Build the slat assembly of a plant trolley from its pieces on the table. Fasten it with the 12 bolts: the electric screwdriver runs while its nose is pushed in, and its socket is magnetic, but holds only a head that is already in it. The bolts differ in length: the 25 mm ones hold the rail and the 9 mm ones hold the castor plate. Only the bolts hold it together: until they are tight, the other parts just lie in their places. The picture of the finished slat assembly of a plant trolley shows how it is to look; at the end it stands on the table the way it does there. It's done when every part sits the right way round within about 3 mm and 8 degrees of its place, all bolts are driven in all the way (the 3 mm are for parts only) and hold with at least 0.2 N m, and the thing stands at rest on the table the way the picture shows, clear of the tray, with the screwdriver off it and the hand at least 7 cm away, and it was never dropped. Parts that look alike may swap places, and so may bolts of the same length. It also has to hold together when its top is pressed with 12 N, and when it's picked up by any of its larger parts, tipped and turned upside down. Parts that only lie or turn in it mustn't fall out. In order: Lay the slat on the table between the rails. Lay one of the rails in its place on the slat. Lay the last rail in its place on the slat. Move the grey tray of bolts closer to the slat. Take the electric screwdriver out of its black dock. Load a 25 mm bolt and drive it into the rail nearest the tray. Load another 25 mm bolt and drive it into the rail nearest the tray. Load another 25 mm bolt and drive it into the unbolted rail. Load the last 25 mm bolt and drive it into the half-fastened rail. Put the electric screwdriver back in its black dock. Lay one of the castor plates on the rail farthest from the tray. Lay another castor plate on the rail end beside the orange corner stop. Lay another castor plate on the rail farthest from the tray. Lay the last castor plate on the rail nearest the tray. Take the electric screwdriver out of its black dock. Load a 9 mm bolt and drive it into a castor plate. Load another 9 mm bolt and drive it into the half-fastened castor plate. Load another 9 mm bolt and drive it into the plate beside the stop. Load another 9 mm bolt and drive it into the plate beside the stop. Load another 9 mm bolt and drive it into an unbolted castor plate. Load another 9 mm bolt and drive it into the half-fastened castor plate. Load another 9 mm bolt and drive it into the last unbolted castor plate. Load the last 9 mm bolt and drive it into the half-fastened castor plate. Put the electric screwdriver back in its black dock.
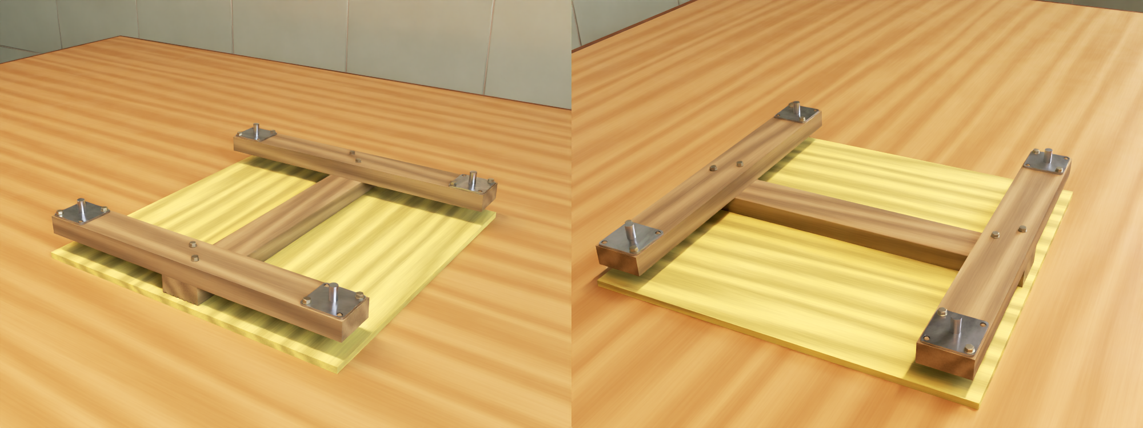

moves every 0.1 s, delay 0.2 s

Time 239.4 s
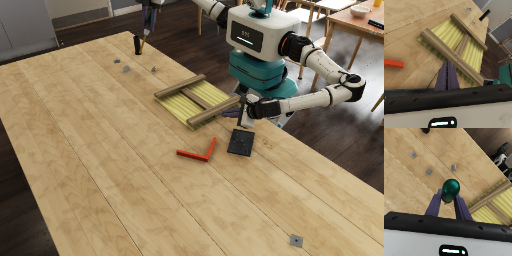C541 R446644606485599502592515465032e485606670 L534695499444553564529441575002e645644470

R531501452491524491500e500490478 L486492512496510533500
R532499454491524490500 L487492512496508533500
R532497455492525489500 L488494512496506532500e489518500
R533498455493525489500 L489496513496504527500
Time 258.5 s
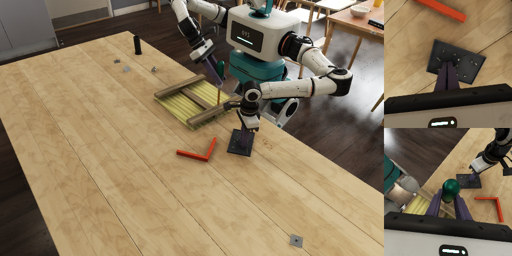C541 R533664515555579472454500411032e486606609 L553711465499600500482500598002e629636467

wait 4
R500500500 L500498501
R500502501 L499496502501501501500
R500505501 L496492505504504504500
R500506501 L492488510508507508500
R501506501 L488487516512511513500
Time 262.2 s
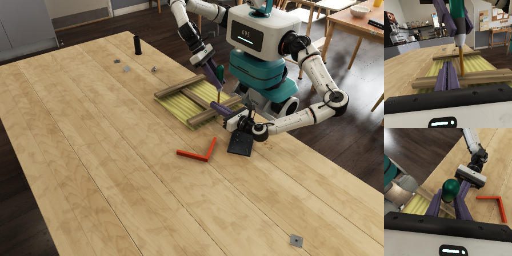C541 R533670516555578471454499411032e484608609 L523690510435503576576500565002e636661471

R499505501
hold
hold
R500506502
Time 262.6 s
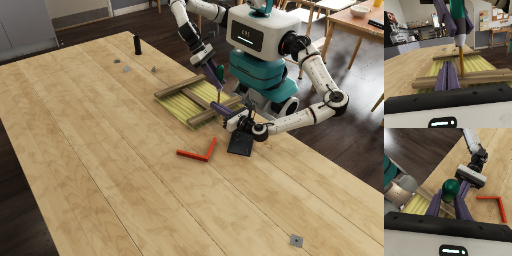C541 R533670516555578471454499411032e484608609 L523690510435503576576500565002e636661471

hold
R500506502
R500506501
hold
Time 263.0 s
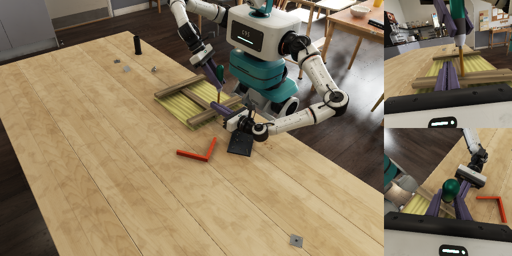C541 R533670516555578470454499411032e484608609 L523690510435503576576500565002e636661471

R500506501
hold
R500507501
hold
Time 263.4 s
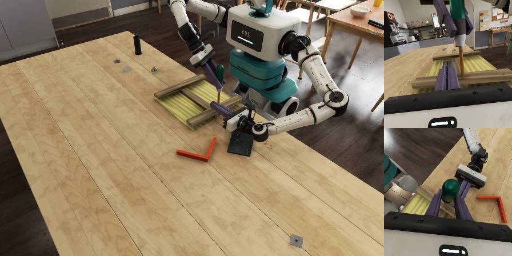C541 R533670516555578471454499411032e484608609 L523690510435503576576500565002e636661471

hold
R499507501
hold
hold
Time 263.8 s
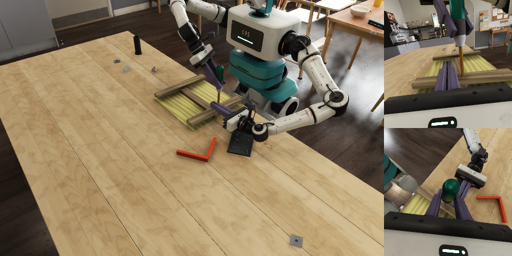C541 R533670516555578471454499411032e484608609 L523690510435503576576500565002e636661471

R500507501
hold
hold
hold
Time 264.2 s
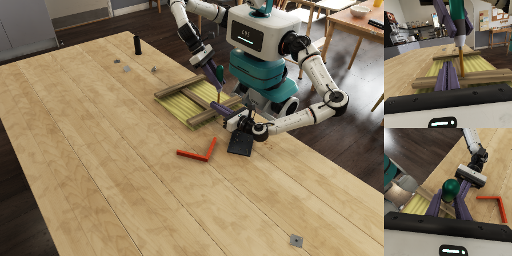C541 R533670516556578471454499411032e484608609 L523690510435503576576500565002e636661471

hold
R500507502
hold
hold
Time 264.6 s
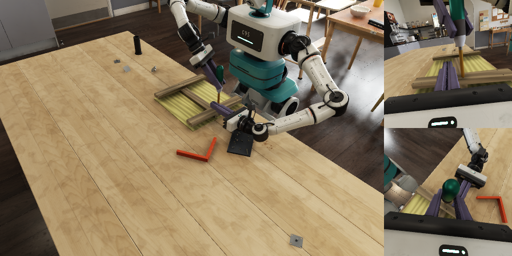C541 R533670516555578471454499411032e484608609 L523690510435503576576500565002e636661471

hold
R500507501
hold
R500507501
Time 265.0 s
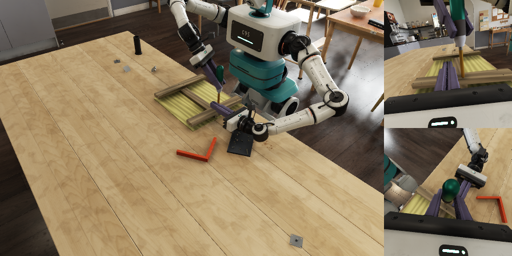C541 R533670516555578470454499411032e484608609 L523690510435503576576500565002e636661471

R500508501
hold
hold
hold
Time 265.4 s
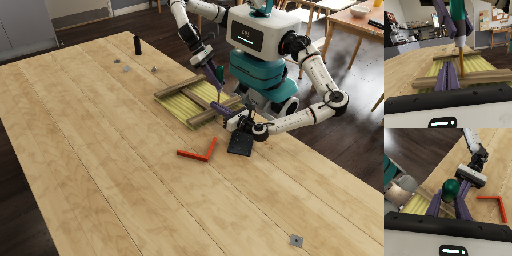C541 R533671516555578470454499411032e484608609 L523690510435503576576500565002e636661471

R500508502
hold
R500508502
hold
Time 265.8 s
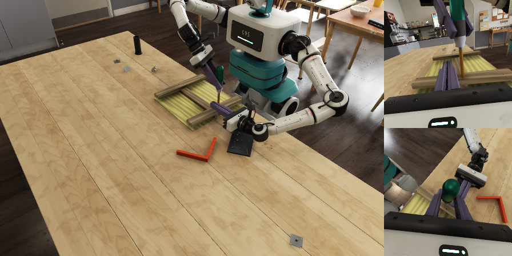C541 R533671516555578470454499411032e484608609 L523690510435503576576500565002e636661471

hold
hold
hold
hold
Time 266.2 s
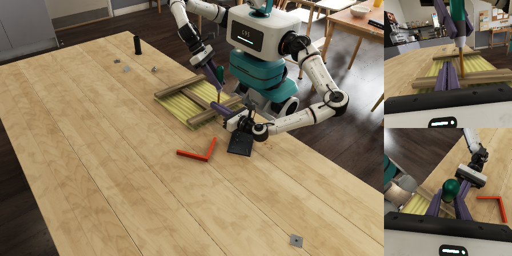C541 R533671516555578470454499411032e484608609 L523690510435503576576500565002e636661471

hold
hold
hold
hold
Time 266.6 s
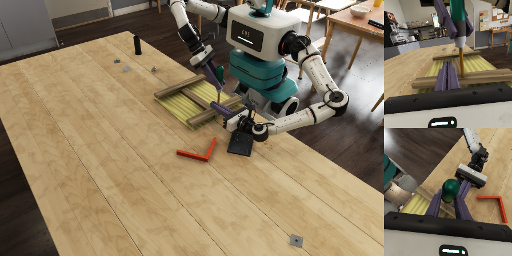C541 R533671516555578470454499411032e484608609 L523690510435503576576500565002e636661471

hold
hold
hold
hold
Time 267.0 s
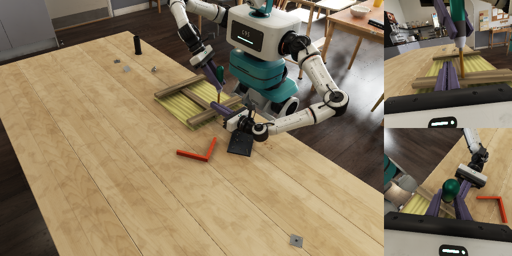C541 R533671516555578470454499411032e484608609 L523690510435503576576500565002e636661471

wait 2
R500506501502499501500
R500503501502498501500
R500500501502497501500
R501499501501497501500
R501498501501498501500
R501497500
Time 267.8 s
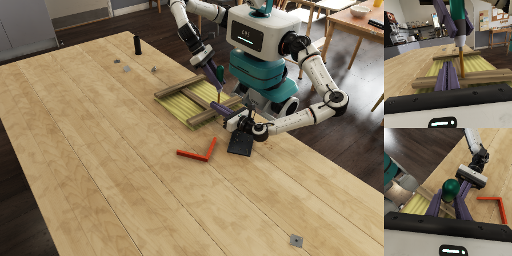C541 R533670516556578472456499410032e484609608 L523690510435503576576500565002e636661471

R500495500501499500500 L500500501
R500493501
R500495500
R499497500
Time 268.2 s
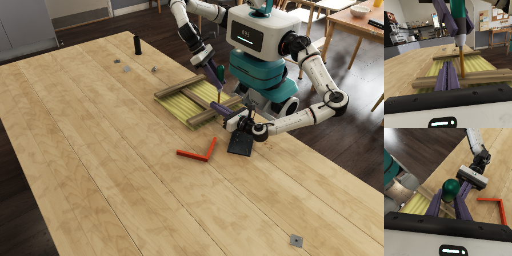C541 R534669516556579474459500409032e485608607 L523690510435503576576500565002e636661471

hold
R500499500
hold
hold
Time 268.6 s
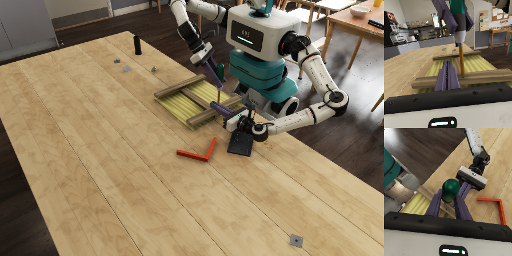C541 R533668516556579474459500409032e485608607 L523690510435503576576500565002e636661471

hold
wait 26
R499495500500501500500
R498488498500503500500
R495477494500509500500
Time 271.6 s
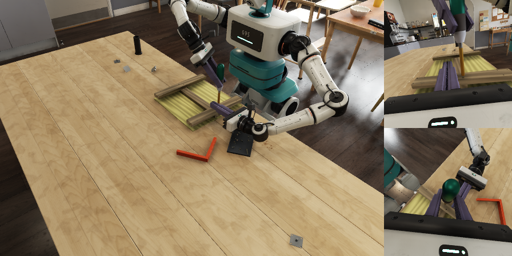C541 R534668516556579474459500409032e485608607 L523690510435503576576500565002e636661471

R491466490501516501500
R487463487501520501500
R485469484500521500500
R487482487499516500500
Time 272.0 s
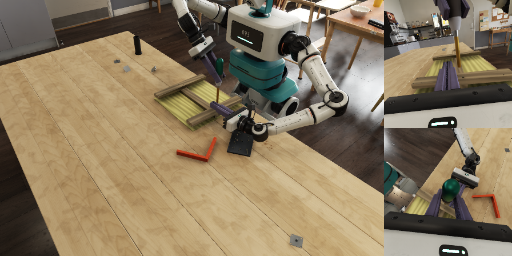C541 R530656512550580465443500418032e489599611 L523690511435503576576500565002e636661471

R493497494499509500500
R497505498500504500500
R499504500
hold
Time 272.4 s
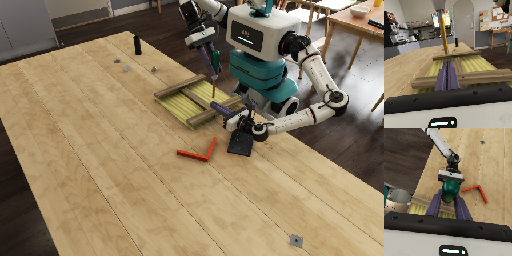C541 R526651508542579456428500431032e491595613 L523690511435503576576500565002e636661471

hold
hold
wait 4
R500501500
R499503500
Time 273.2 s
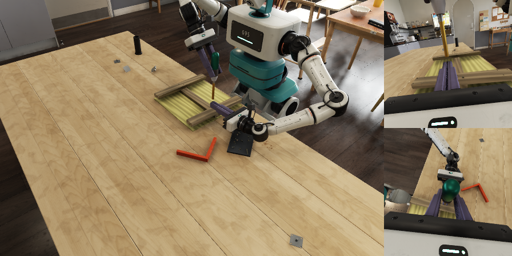C541 R526652508541580456427500432032e491595613 L523690510435503576576500565002e636661471

R499505500
R499506500
R500507500
R500506501
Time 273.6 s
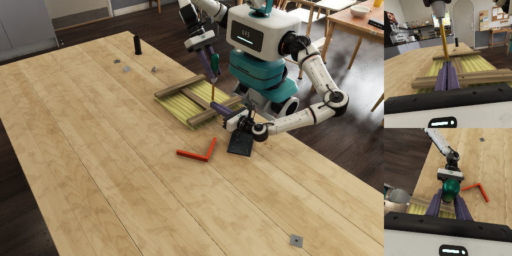C541 R526654508542580456427500432032e490596612 L523690510435503576576500565002e636661471

R499505501
R499505501 L500498500
R499506501
R500506501
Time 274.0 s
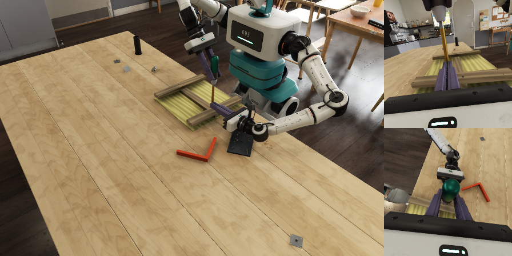C541 R525656508542579455427500432032e489597613 L523691510435504576576500565002e636661471

R500506501
hold
R499505501
hold
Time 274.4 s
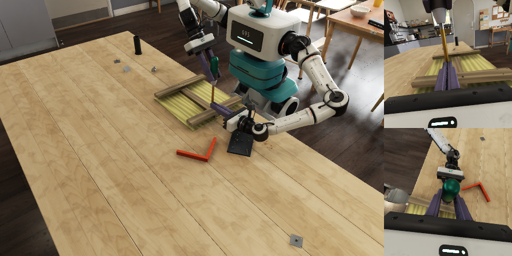C541 R525657508542579455427500432032e489597613 L523691510435504576576500565001e636661471

R499505501
R499505501
hold
hold
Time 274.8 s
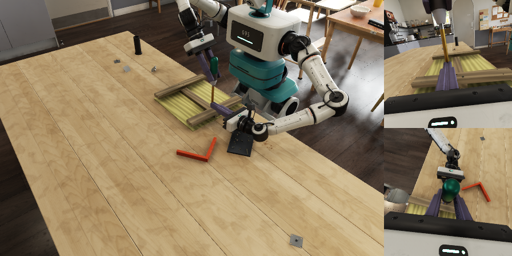C541 R525657508542579455427500432031e489597613 L523690510435504576576500565000e636661471

R500503501500501501500
R501501501
R502500500
R501499500
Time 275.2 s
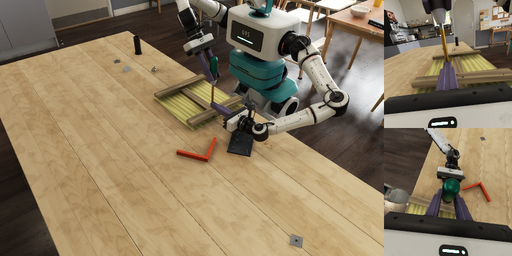C541 R525657508542579455427501432032e489598613 L523690511434504575576500566000e637661471

R501500500
R501501500
R501501500
hold
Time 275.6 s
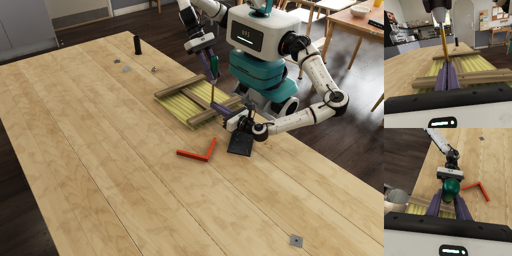C541 R525656508541579455427500432032e490596613 L523690510435503576576500565002e636661471

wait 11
L500500500500500501514
L500500500500500501511
hold
hold
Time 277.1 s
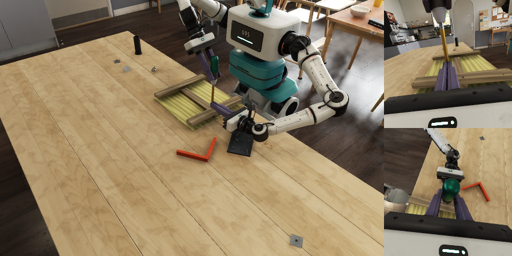C541 R525656508541579455427500432032e490596613 L523690510435503576576500565002e636661471

hold
hold
hold
L500500500
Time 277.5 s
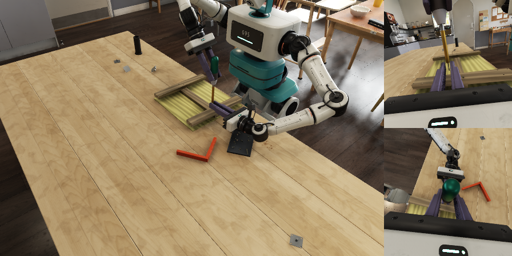C541 R526656508541579455427500432032e490597613 L523690510435503576576501565013e636661471

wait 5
R498498505500497500500 L502500498499499500500
R496498511500494500500 L504500494497499500500
R500503516500489500500 L507501488491498499500
R507508518500484500500 L509503483484497499500
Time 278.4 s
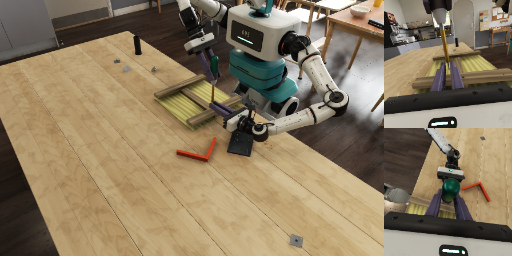C541 R525656509542579456428500431032e489597613 L523690510434503575575501566013e637661471

R508511514500485500500 L512505479476497499500
R504511507500490500500 L515508476470497499495
R501507503500495500500 L516510473467497498500
R500502501500498500500 L515510472466499496500
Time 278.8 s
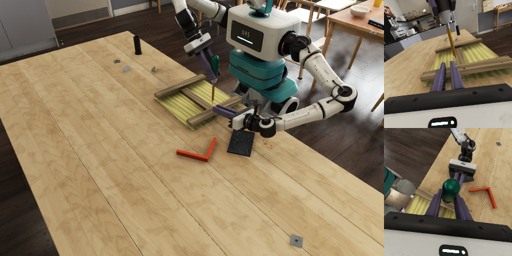C541 R527660516550579466444500417032e485603613 L528692502431526568572520566013e646652472

L515509471466501495500
L516510470466503494500
L517509470467504492500
L517507469467505490500
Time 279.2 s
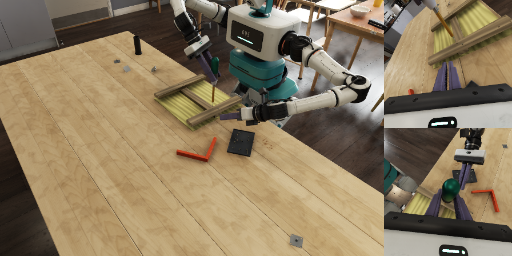C541 R527661516552579468447500415032e485604613 L534696489433559545574547548006e653645474

L518507468467507488500
L518507469468508487500
L519507470470509485500
L520508469471510483500e485496493
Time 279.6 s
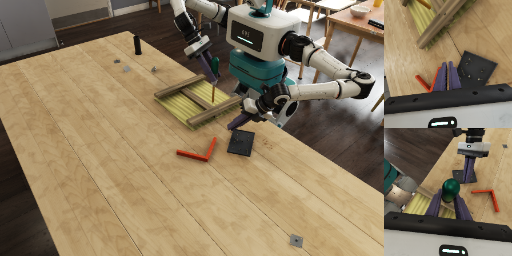C541 R527661516552579468447500415032e485604613 L541699477444581518583552519006e653643474

L519507468472510481500
R500500500 L517505470474510480500
L514506474478509481500
L511507479483508484500
